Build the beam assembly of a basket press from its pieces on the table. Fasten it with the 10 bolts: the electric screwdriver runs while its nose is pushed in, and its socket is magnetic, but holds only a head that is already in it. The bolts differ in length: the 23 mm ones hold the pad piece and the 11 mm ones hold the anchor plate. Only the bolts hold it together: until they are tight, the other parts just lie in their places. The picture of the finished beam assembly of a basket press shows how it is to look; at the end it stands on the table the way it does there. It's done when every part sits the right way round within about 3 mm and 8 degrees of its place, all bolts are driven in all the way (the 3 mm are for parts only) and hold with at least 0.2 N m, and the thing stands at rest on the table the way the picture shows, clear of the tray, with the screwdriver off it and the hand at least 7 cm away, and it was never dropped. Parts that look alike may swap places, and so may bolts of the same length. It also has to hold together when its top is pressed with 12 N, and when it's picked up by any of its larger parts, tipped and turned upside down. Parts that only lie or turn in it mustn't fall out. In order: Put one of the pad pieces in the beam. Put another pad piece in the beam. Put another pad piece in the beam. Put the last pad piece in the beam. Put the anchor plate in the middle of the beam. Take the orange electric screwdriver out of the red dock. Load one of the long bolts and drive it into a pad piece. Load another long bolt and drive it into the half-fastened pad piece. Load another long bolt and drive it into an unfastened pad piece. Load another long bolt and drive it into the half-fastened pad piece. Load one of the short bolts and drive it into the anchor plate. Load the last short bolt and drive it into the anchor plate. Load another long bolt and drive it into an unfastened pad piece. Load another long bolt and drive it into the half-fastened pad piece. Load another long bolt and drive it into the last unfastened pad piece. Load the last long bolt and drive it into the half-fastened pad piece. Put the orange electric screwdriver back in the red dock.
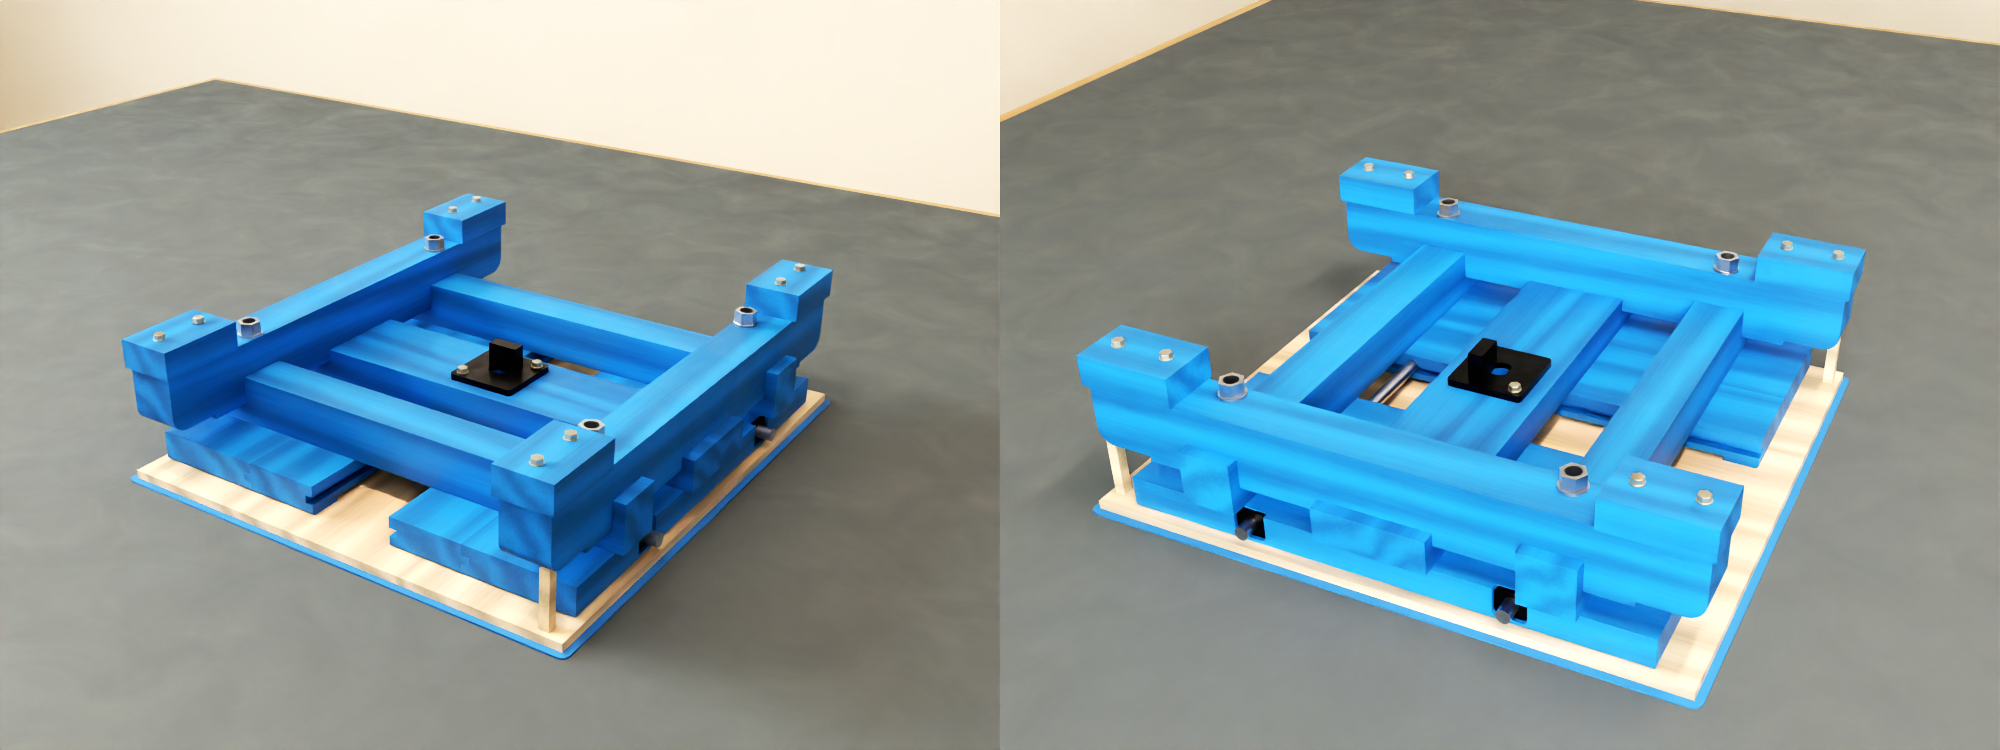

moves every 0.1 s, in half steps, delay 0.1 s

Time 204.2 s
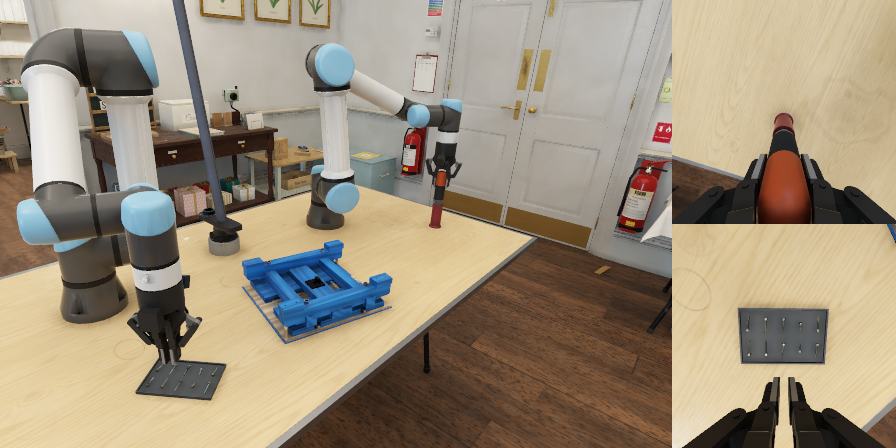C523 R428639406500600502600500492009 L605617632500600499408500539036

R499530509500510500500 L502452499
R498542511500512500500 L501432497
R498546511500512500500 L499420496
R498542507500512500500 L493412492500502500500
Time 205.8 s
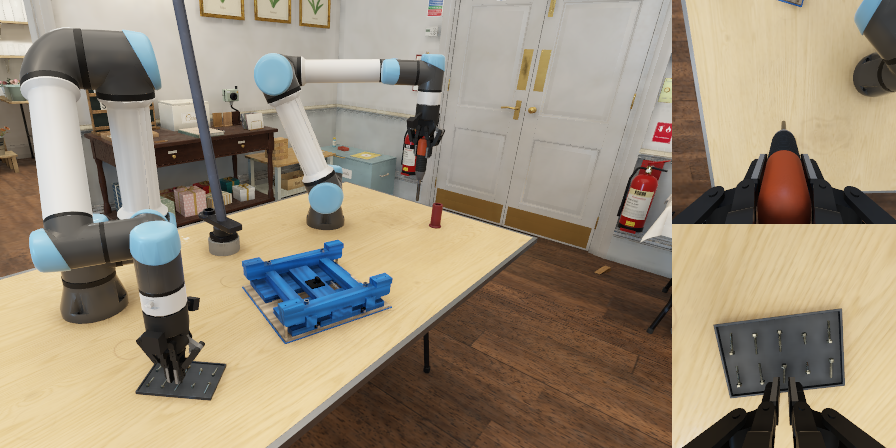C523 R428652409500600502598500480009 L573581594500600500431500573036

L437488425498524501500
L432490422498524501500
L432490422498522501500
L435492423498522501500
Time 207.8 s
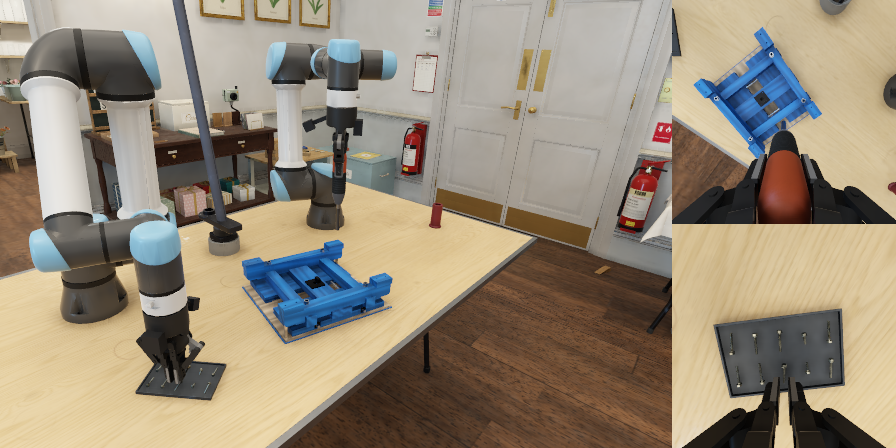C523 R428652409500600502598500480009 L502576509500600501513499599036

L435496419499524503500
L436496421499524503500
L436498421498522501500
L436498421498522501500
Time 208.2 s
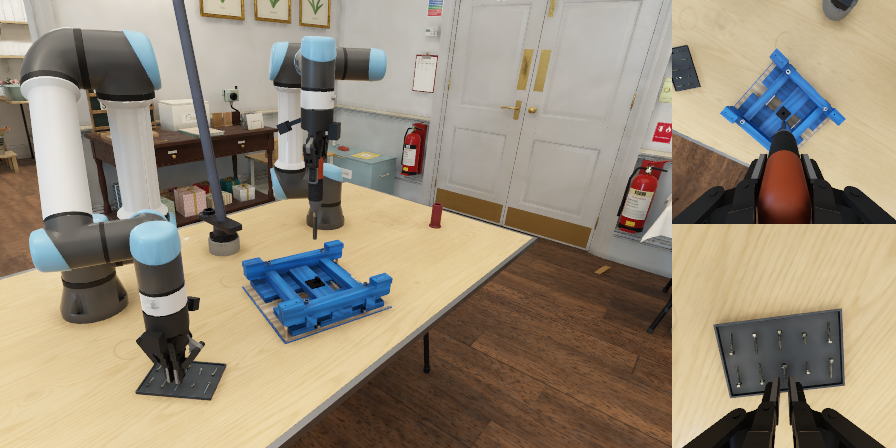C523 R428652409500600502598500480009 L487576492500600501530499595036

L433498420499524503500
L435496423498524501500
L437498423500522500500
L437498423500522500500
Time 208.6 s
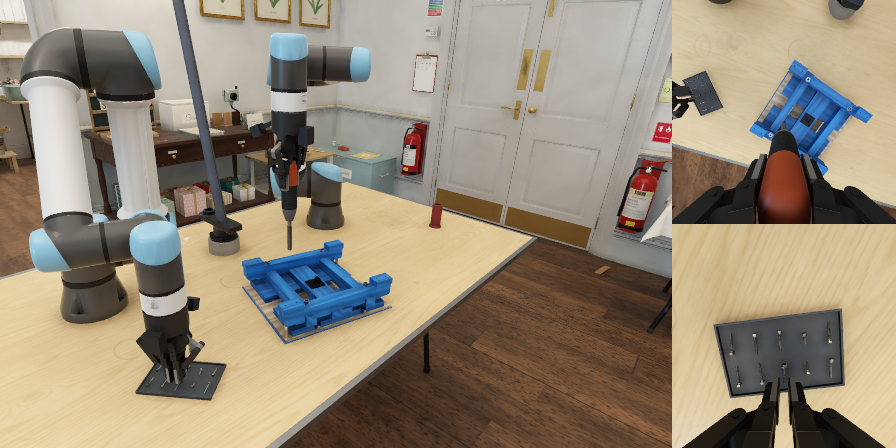C523 R428652409500600502598500480009 L473575475500600500546499589036

L436500421501524502500
L440498426498522501500
L441500428498522501500
L451500439498518501500
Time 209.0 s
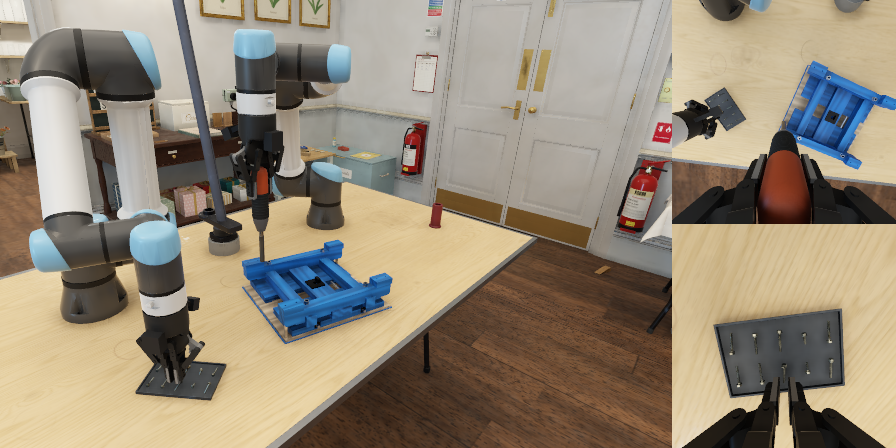C523 R428652409500600502598500480009 L459575458500600501561499579036

L460500453501514502500
L474498469501508502500
L486498484498504501500
L495498493
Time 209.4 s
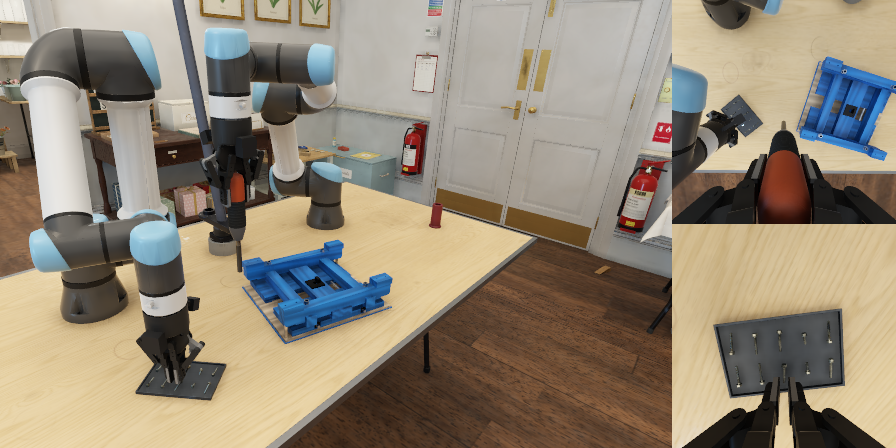C523 R428652409500600502598500480009 L452575449500600501568500574036

L499498498
hold
R500500500
hold
L500498500
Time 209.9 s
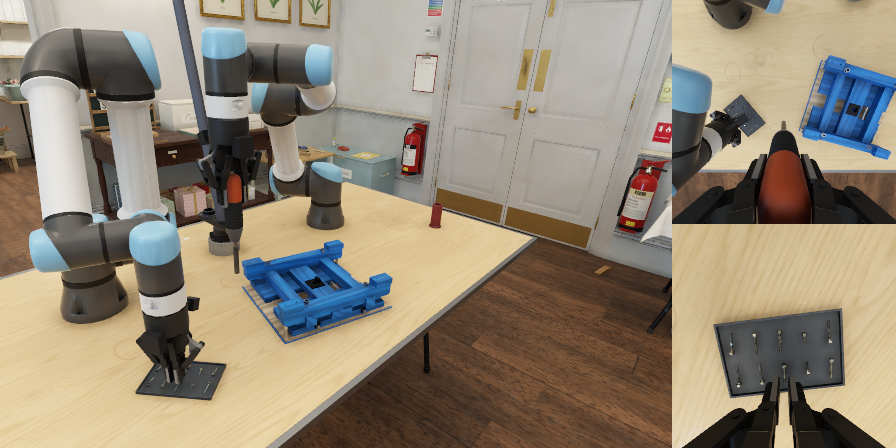C523 R428652409500600502598500480009 L451575449500600500568500573036

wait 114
R500502500
R500506500498502501500
R500510500
R500512500
R500512500
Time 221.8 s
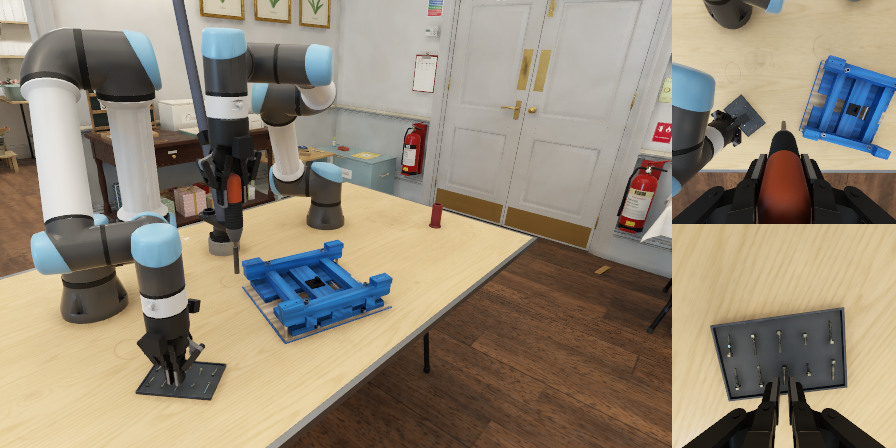C523 R428654409500600501598500479009 L451575449500600500568500573036

R500512500
R500510500499500498500
R500508500
R500510500
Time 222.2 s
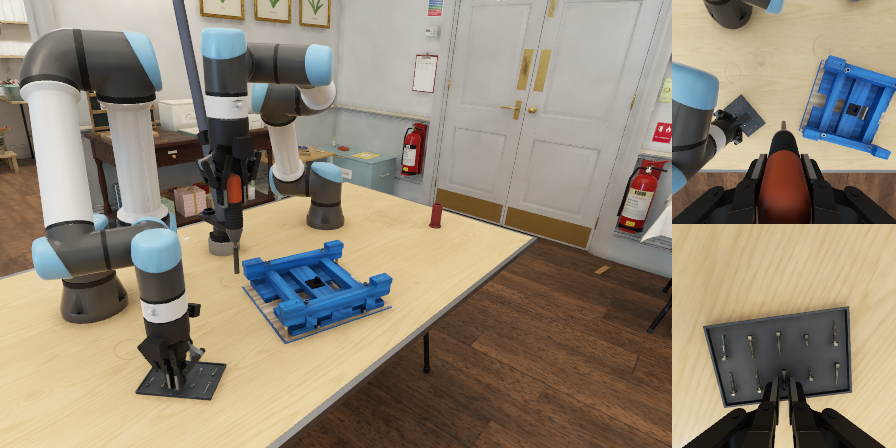C523 R428656409501600501598500479009 L451575449500600500568500573036

R500510500
R500510500
R500502500
hold
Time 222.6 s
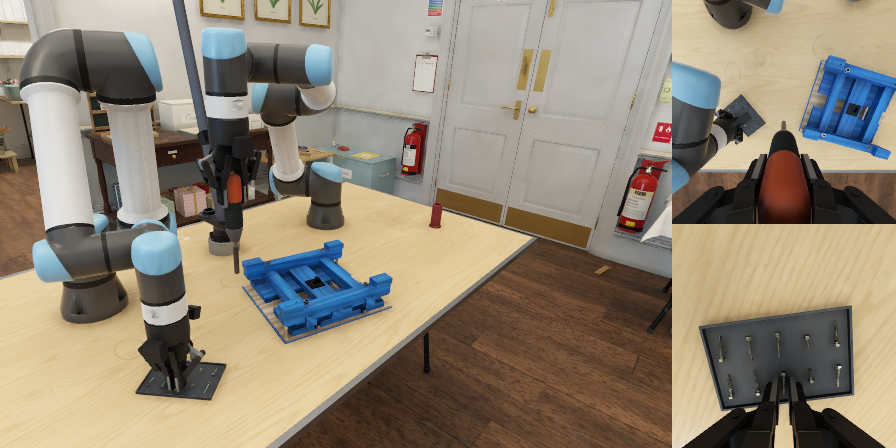C523 R428657409501600501598500479009 L451575449500600500568500573036

hold
hold
R500500500
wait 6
R500502500500500500503
R500502500500500500503
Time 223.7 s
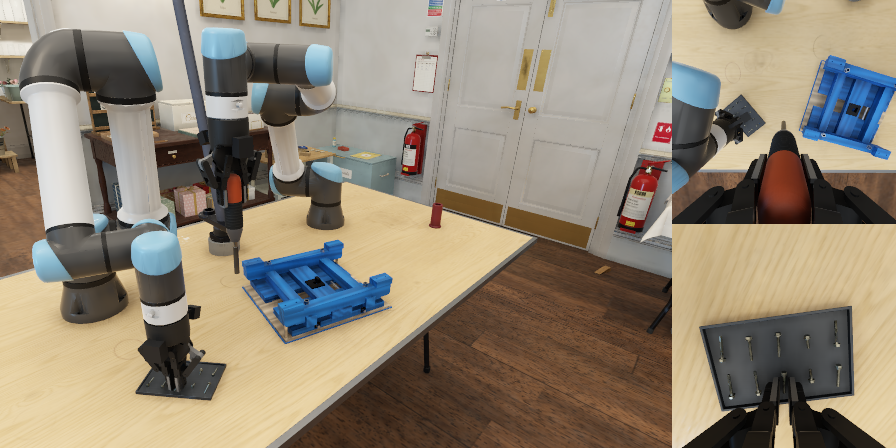C523 R428657409501600501598499479013 L451575449500600500568500573036

R501502502500500500495
hold
hold
hold
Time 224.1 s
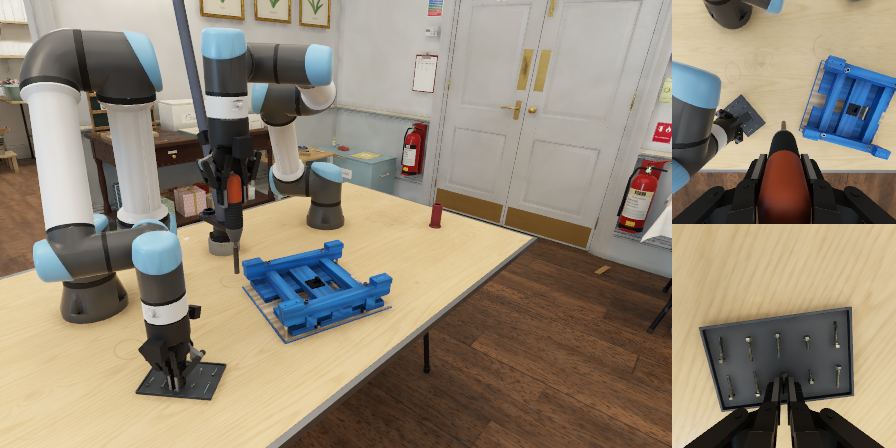C523 R428657409501600500598500479005 L451575449500600500568500573036

hold
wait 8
R500502500500500500495
hold
hold
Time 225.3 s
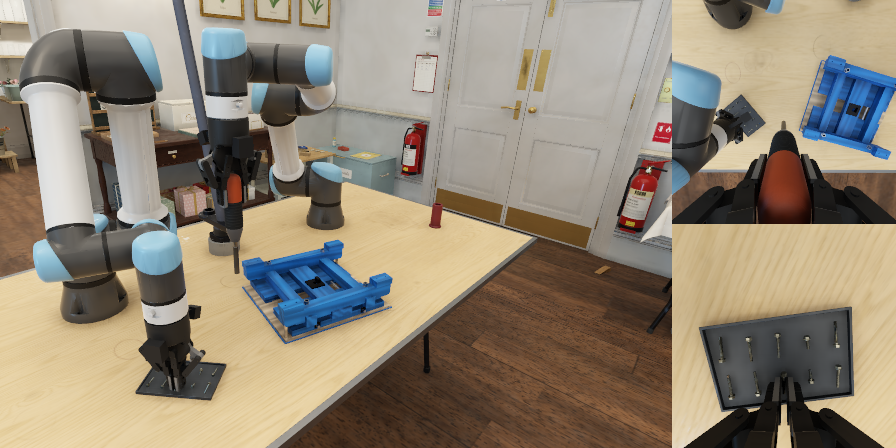C523 R428657409500600500598500479002 L451575449500600500568500573036

hold
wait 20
R500498500
R500494500502500499500 L500500500
R501484502506502498500 L500506500
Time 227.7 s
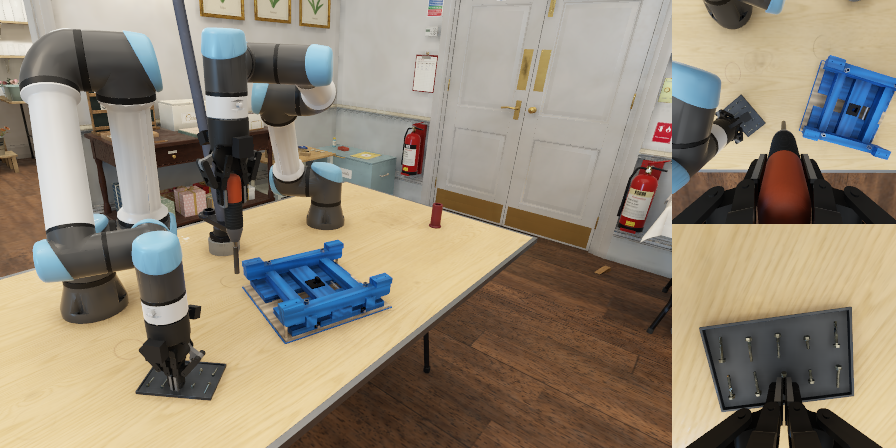C523 R428657409501600501598499479002 L451575449500600500568500573036

R505472507513502495500 L500514500
R510466518523504492500 L500522500
R516464528536506487500 L500530500
R523468541547506483500 L502534499
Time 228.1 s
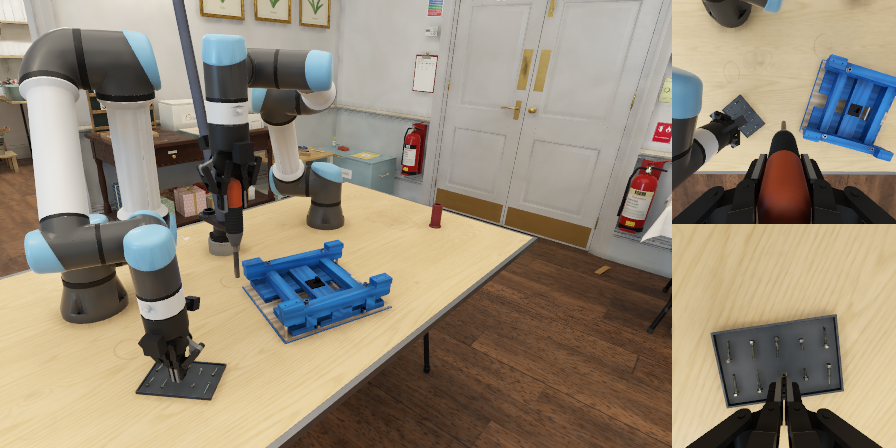C523 R430651412505599513597498477002 L451580449500600500568500573036

R529476551555508481500 L502530499500500500500
R533484556557508480500 L500520500
R536490559558508477500 L498512501
R536492559560510477500 L500504500
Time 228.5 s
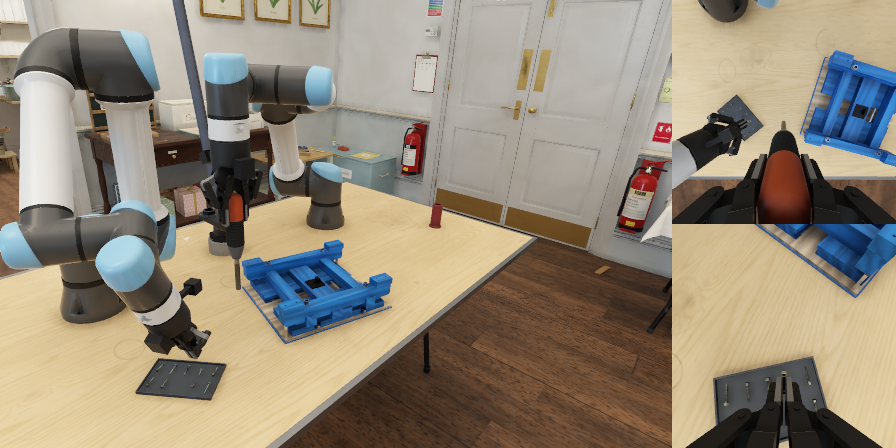C523 R436646424520585548595495470002 L451586449500600500568500573036

R536494559560510479500
R535492558560508479500
R533490556558508477500
R532484554558510477500
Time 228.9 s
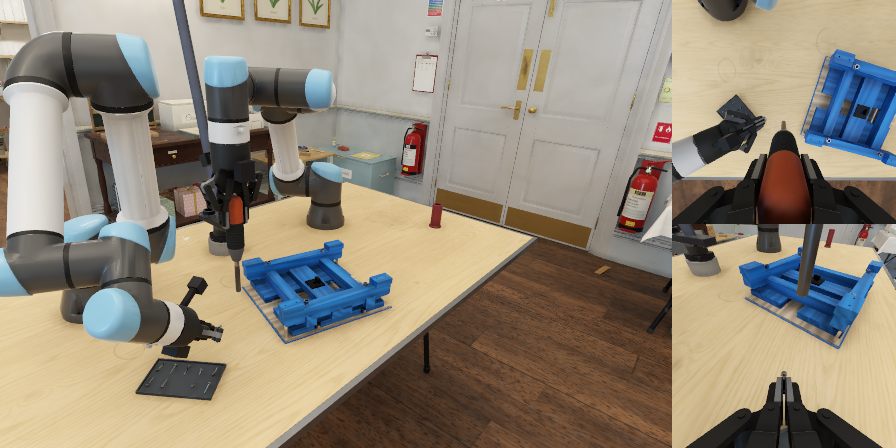C523 R444644437535554577592496461002 L451587449500600500568500573036

R528476549554508479500
R522470537547508483500
R517468524540506486500
R511472513528504490500
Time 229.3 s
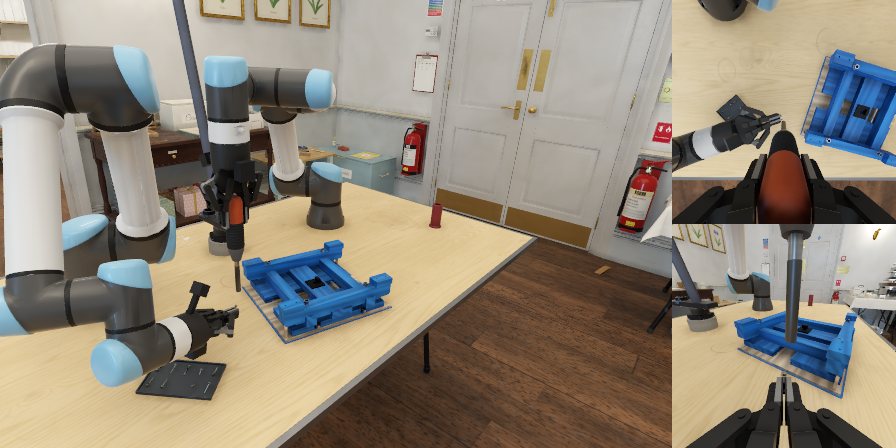C523 R449639446545519587589499455002 L451587449500600500568500573036

R505480507515502495500
R501488504
hold
hold
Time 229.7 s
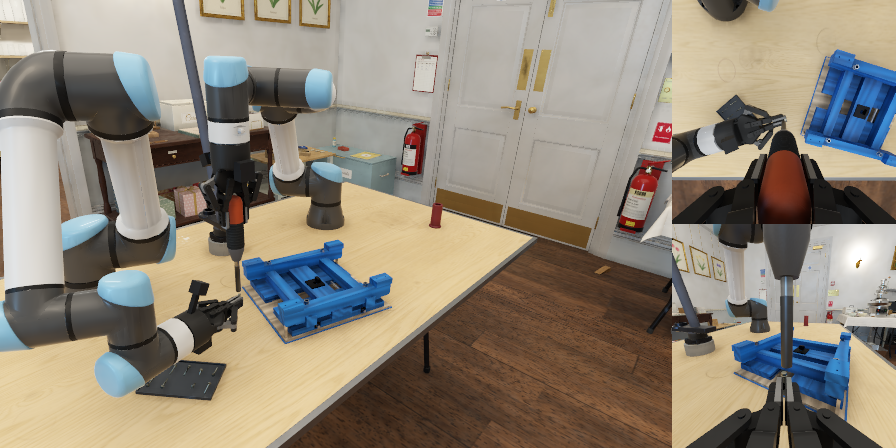C523 R450635448546508588588501453002 L451587449500600500568500573036

hold
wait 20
L499500503
L498500507
L500502511
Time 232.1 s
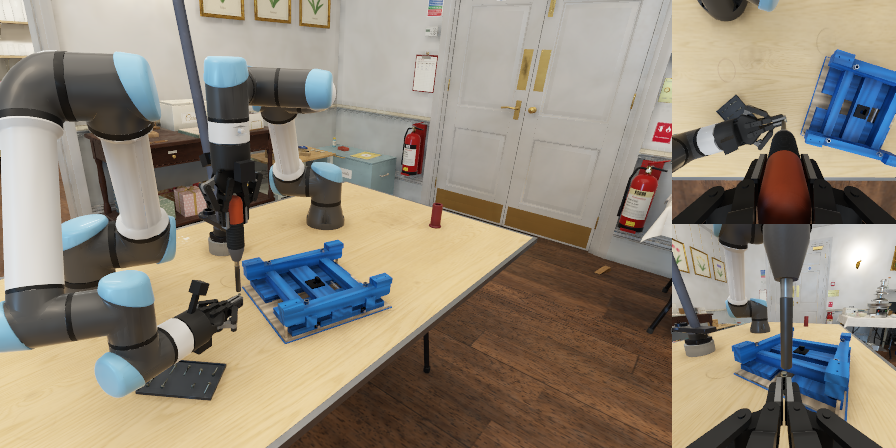C523 R450635448546508588589500453002 L451587449500600500568500573036

R500498500 L500506506
L501510502
L500510500
L500508500
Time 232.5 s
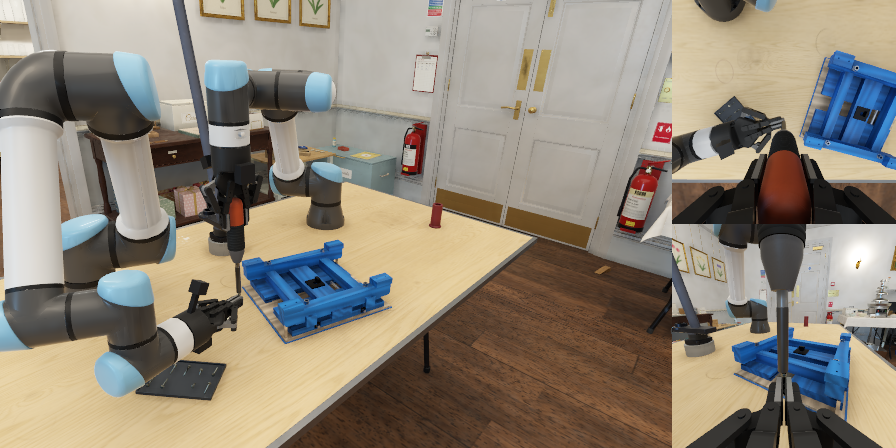C523 R450635448546508588588500453002 L451589450500600500568500573036

L500510500
L500514500
L500514500
L500512500
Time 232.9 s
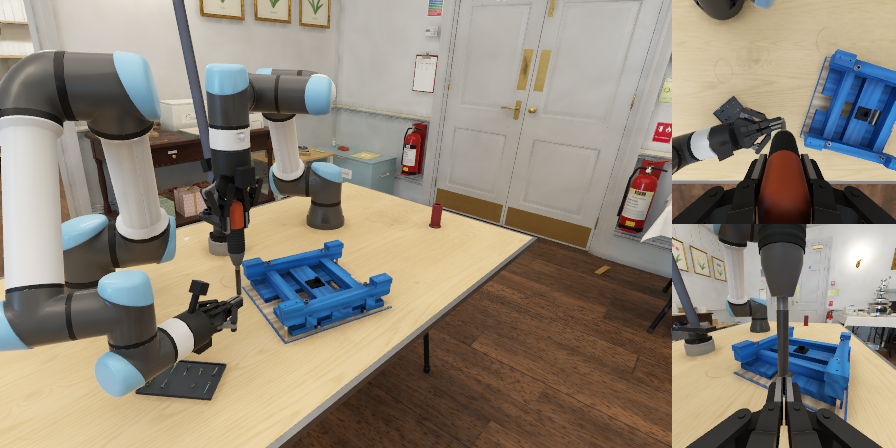C523 R450635448546509588589500453002 L451590450500600500568500573036

hold
hold
L500502500
L500498500
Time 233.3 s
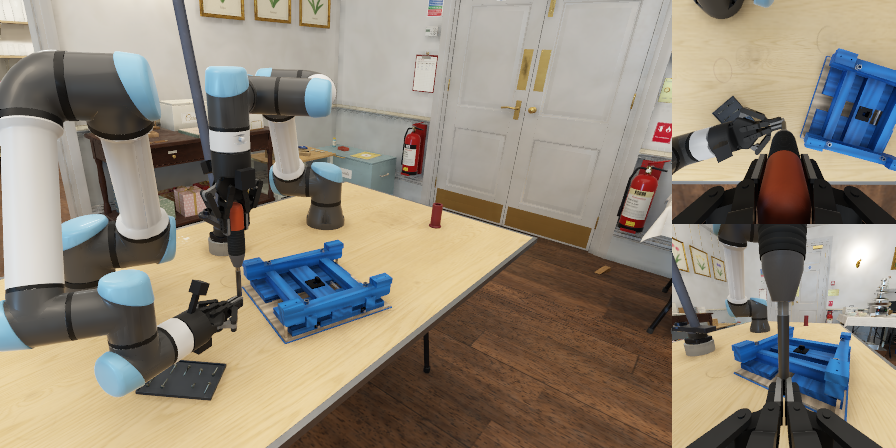C523 R450635448546509588588500453002 L451591450500600500568500574036

hold
hold
hold
hold
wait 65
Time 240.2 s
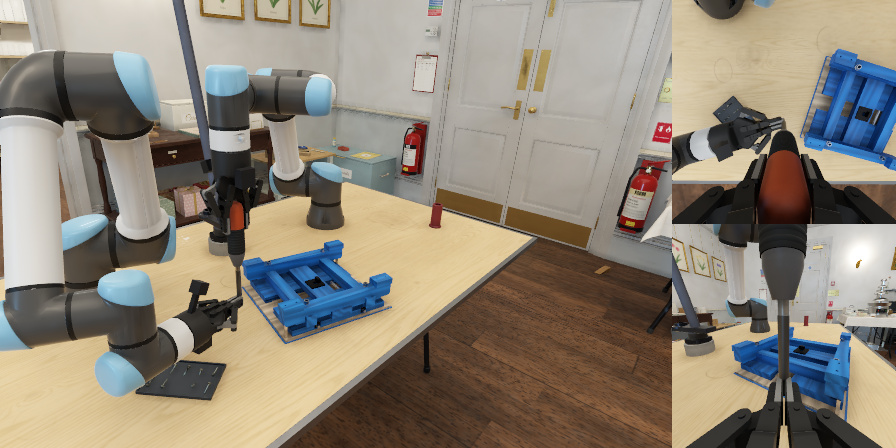C523 R450635448546509588589500453001 L451590450500600500568500573036

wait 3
L500500500
L500498500
L500496500
hold
R499500498502500499514
R499502498502500499510
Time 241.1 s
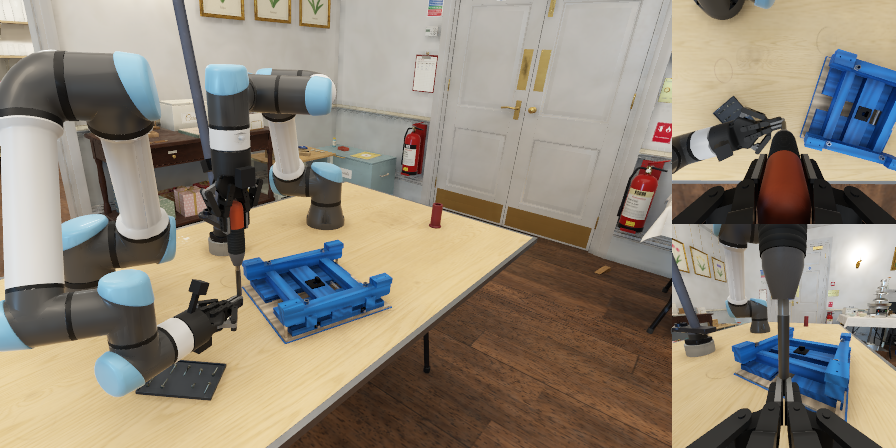C523 R450635448546508588589500453001 L451590450500600500568500573036

hold
hold
hold
hold
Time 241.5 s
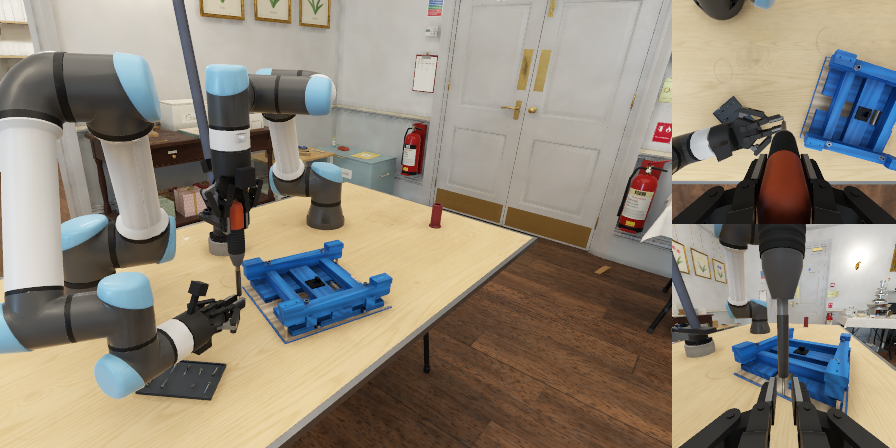C523 R450635447546508588588501453016 L451590450500600500568500573036

hold
R496500495498500501500 L500494500
R493498486494500502500 L500488500
R488498477488498502500 L500476500
R482500472479496505500 L507468502
R477504466466494512500 L520462502
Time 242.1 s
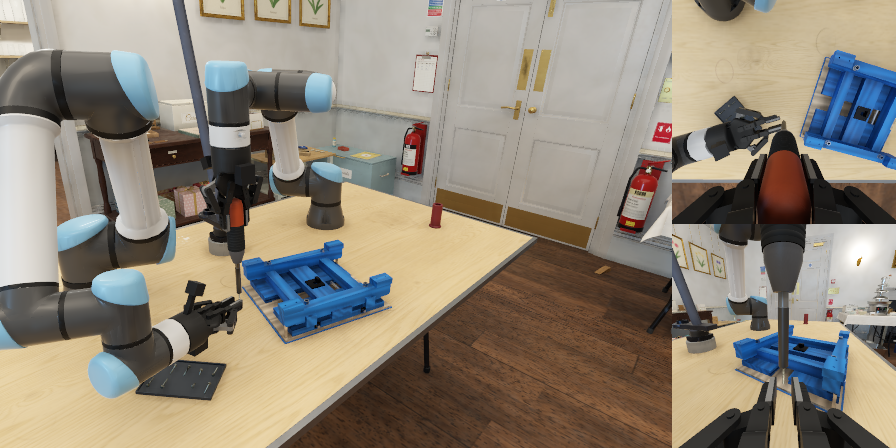C523 R448635444545514588589499454016 L451587450500600500568500573036

R474506463455492516494 L537462504
R472508463447490519500 L557470505
R470510464443490520500 L572484506
R473514465442490521500 L576502505502500499500
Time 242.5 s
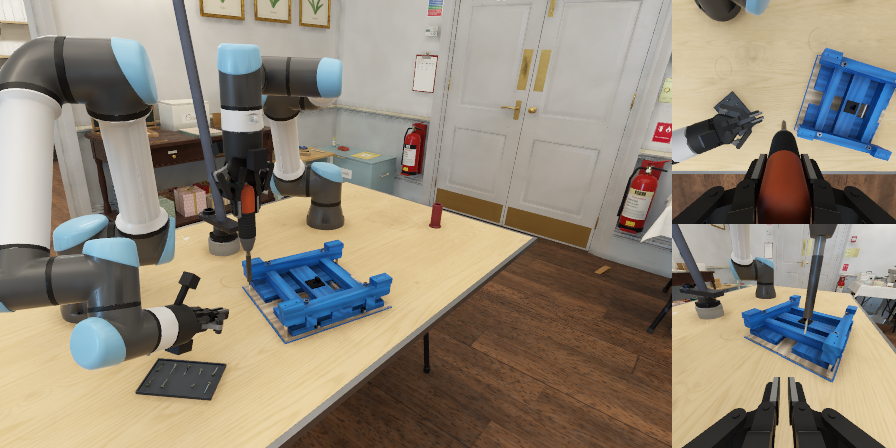C523 R442637436537547580592495461010 L461580451500600500568500573036

R471516466440488521500 L572516506502500499500
R469518466442490521500 L554526504
R469520466442490521500 L537530502
R472524468442490521500 L520528502
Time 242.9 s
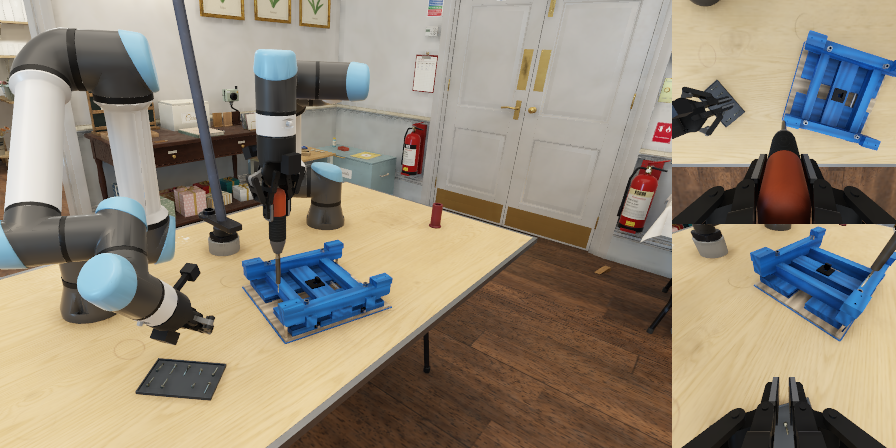C523 R436641428522581555595493471010 L475585452499600501568500573036

R475528471442490521500 L509520501
R478532474443490520500 L502512499
R483534481449490518500 L500506500
R487532488459492515500
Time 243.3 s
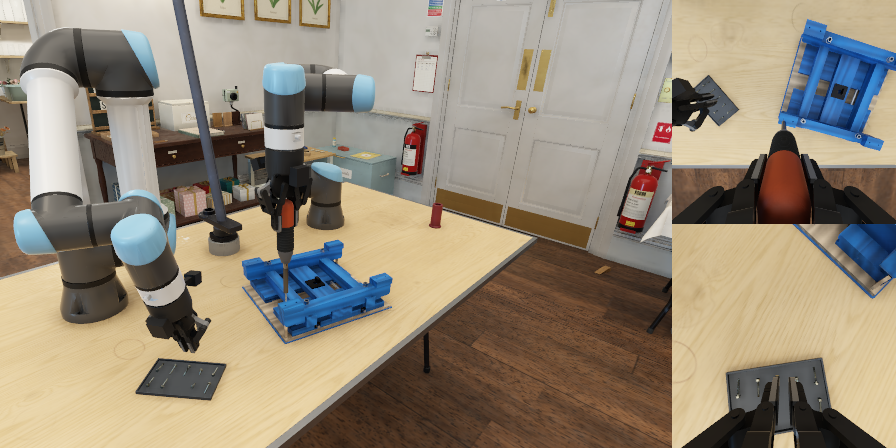C523 R430647421506598519598497480010 L477589452500600501568499573036

R494526494471496508500
R497518497484498503500
R498512501
hold
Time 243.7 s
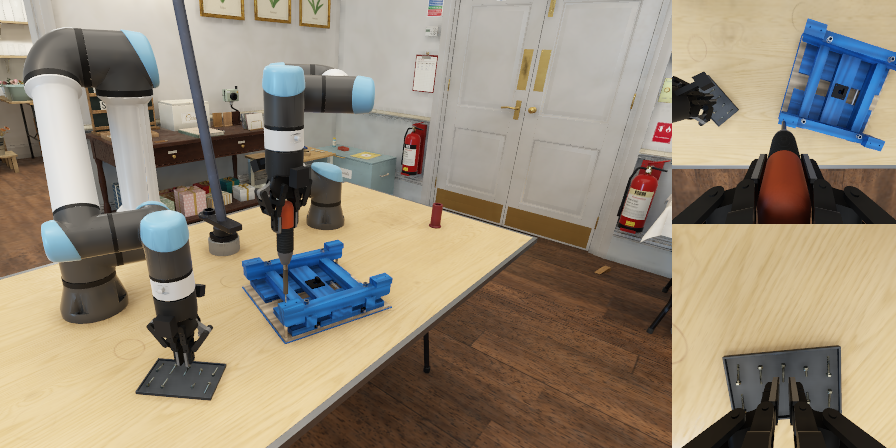C523 R429652420501600501599499483010 L477590452500600501568499573036

hold
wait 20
L500498500
L499502498
L499506498
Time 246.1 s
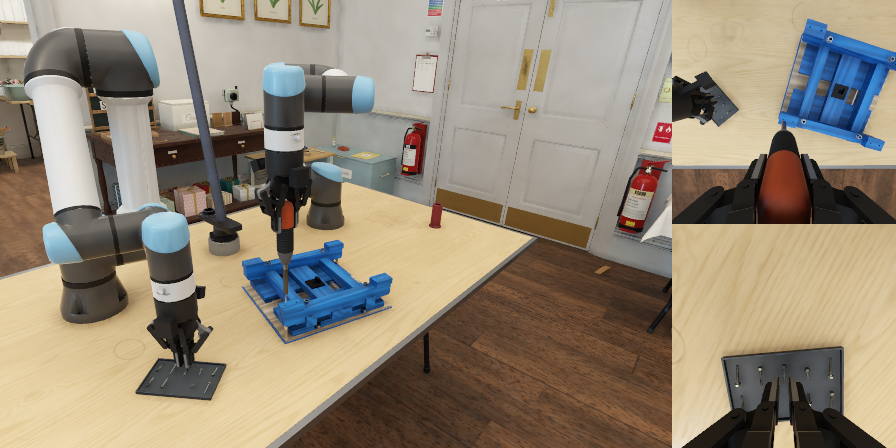C523 R429652420501600501599499484010 L477590452500600501568499573036

L500510500
L500510500
L500510500
L500512500
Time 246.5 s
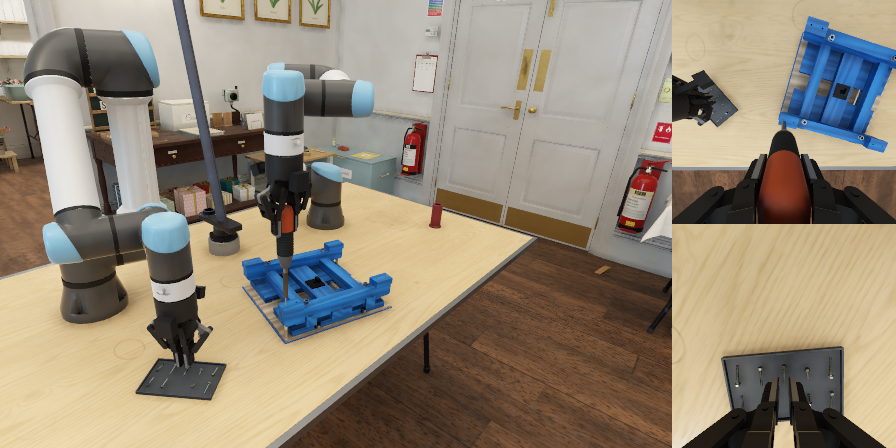C523 R429652420501600501599499484010 L477592452500600501568499573036

L500516500
L500518500
L500518500
L500514500
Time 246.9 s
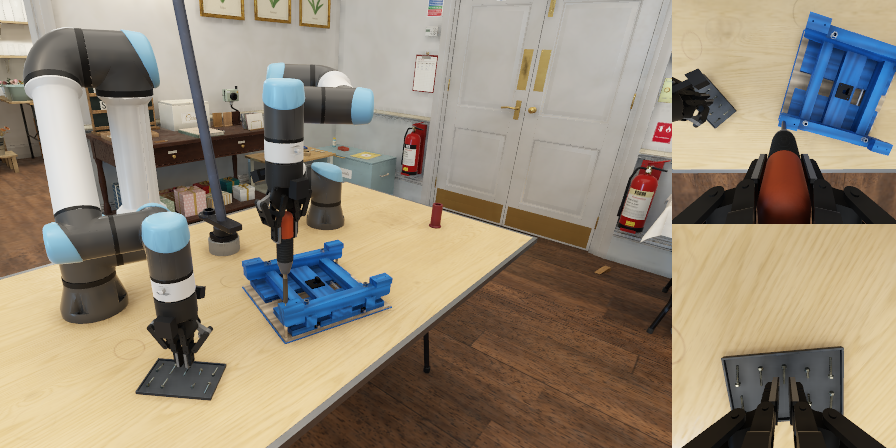C523 R429652420501600501599499484010 L477596452500600501568500573036

L502516499
hold
hold
hold
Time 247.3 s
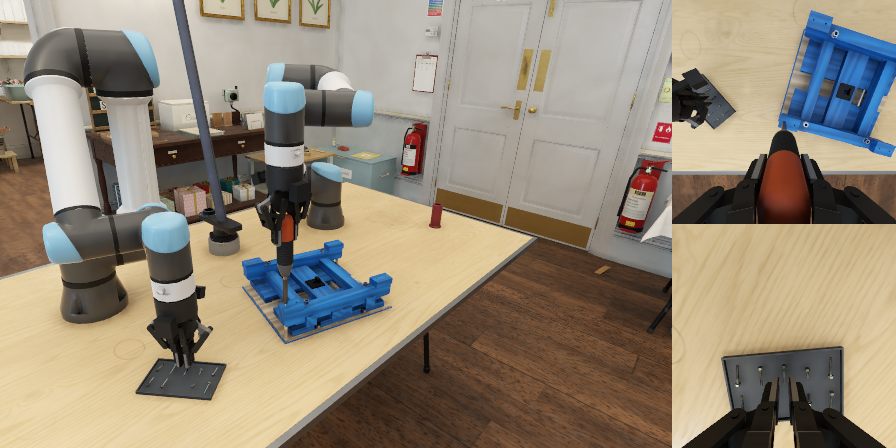C523 R429652420501600501599499484010 L477597452499600501568500573036

L501510504
L499512504
L499512503
L496512499
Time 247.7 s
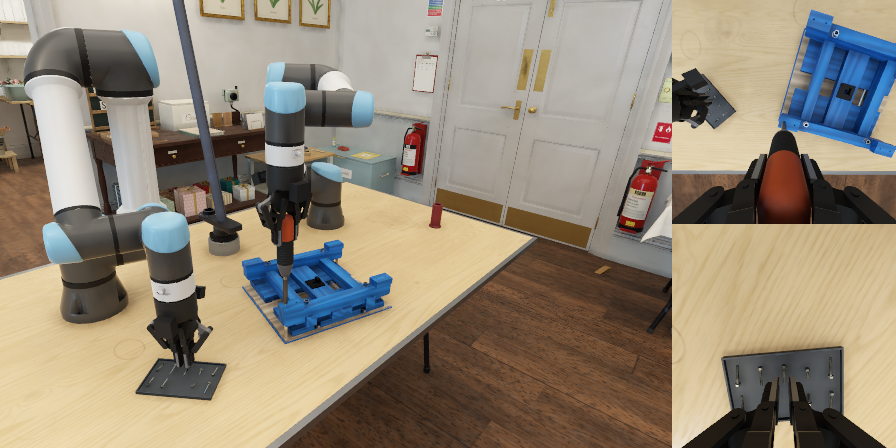C523 R429652420501600501599499484010 L477597452499600500568500573036

L497512499
L499512498
L501512497
L501512497
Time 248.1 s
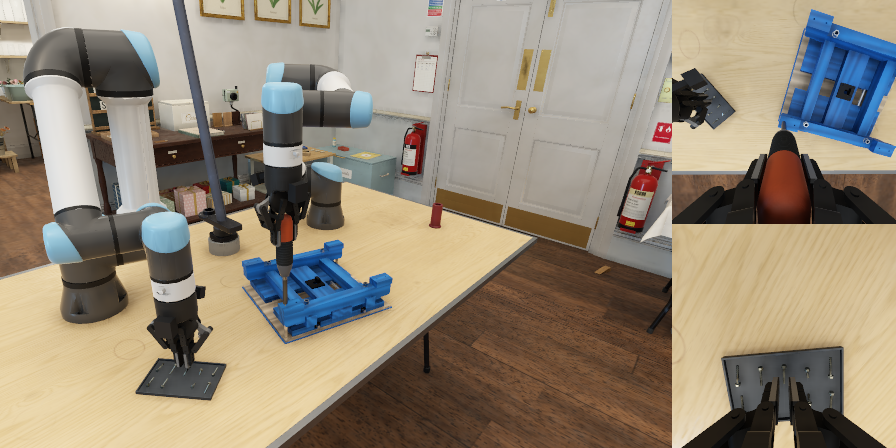C523 R429652420501600501599499484010 L476597452500600501568499573036

hold
L501510502
L501510502
hold
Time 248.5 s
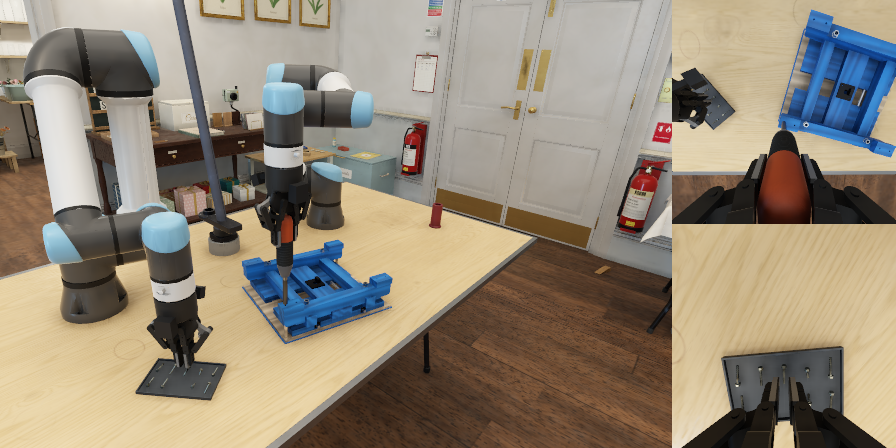C523 R429652420501600501599499484010 L477597452500600501568499573036

hold
hold
hold
L500510500
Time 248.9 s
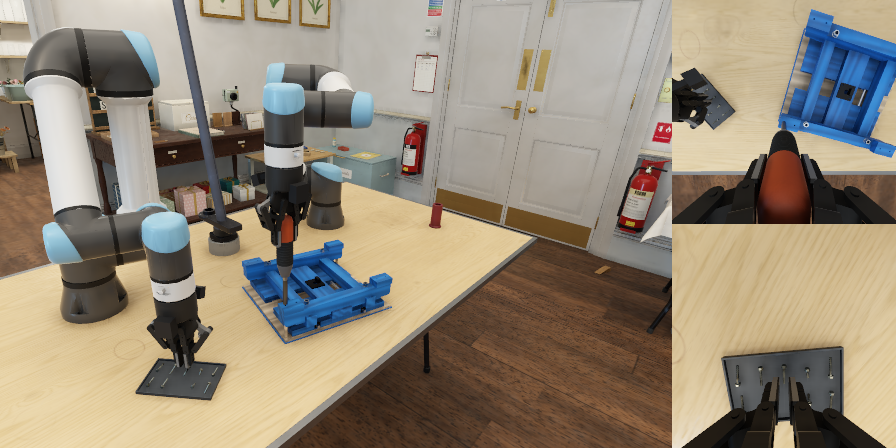C523 R429652420501600501599499484010 L477597452500600501568500573036

L500512500
hold
hold
hold
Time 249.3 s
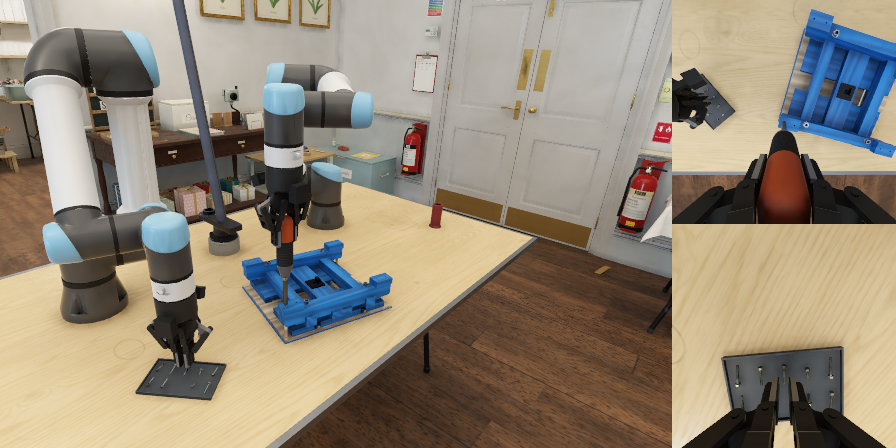C523 R429652420501600501599499484010 L477598452500600501568499573036

L500512500
hold
hold
hold
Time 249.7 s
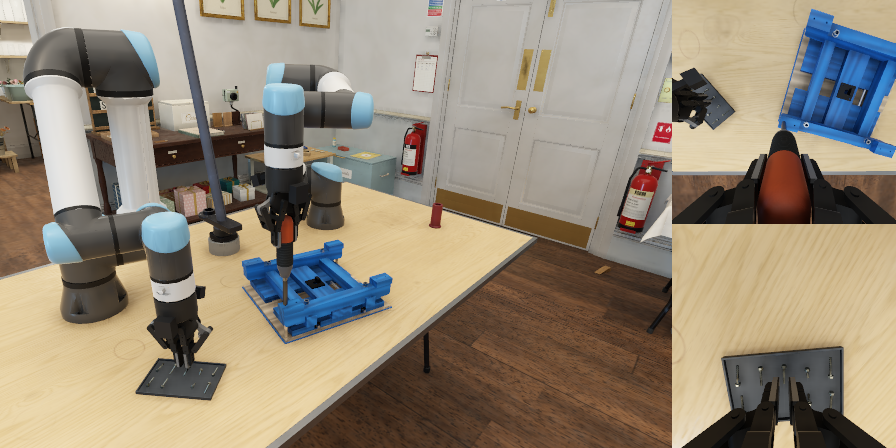C523 R429652420501600501599499484010 L477598452500600501568499573036

L500512500
hold
hold
hold
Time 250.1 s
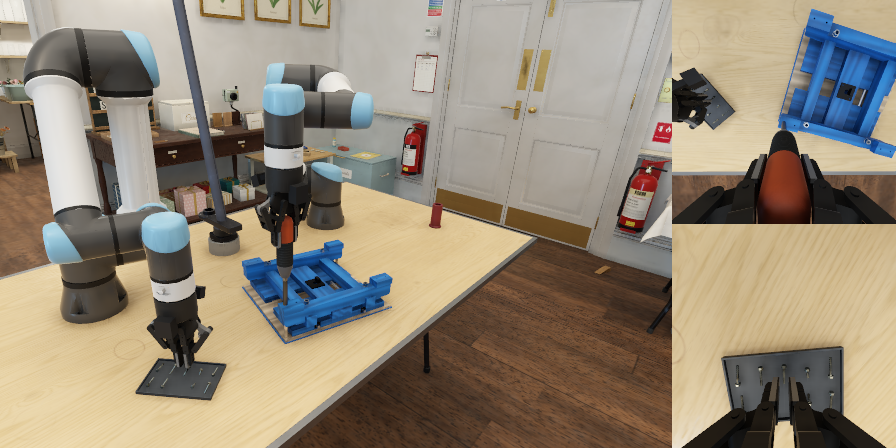C523 R429652420501600501599499484010 L477598452500600501568499573036

hold
hold
hold
L500512500
